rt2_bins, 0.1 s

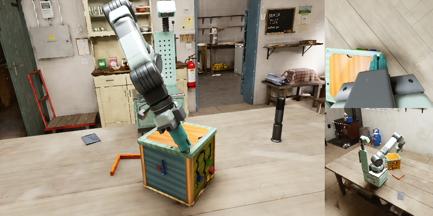R 570 0 218, 16 40 -90, 86 -50 -7, 6. Camera 1130 -139 536, -94 14 -33, 16 98 -6

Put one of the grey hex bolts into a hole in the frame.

0 128 128 127 130 127 128 255
